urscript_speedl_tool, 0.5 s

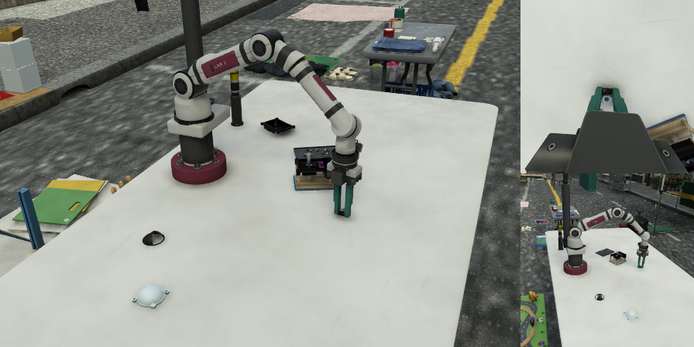R 189 760 1193, 0 100 0, -80 0 60, 19. Camera 1535, -2 47 88, 100 4 0

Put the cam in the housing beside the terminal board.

speedl(in_tool([-0.038, 0.052, -0.083, -0.01, 0.00, -0.76]), a=5)
rq_move(255)
